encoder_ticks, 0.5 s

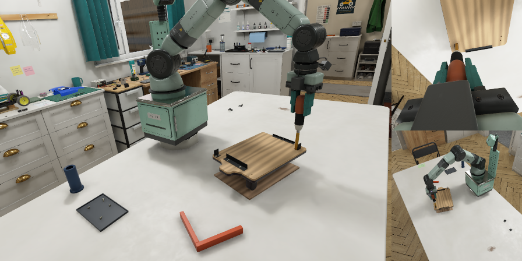R joints -21 43 -24 88 20 53 98, 539 20 231, -1 0 -100, -95 30 1, 34. Camera 717 -763 517, -57 71 -41, 80 59 -8
1813,2543,1779,3048,2278,2656,3163,34

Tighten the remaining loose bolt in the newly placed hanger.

1812,2536,1777,3051,2277,2657,3164,24
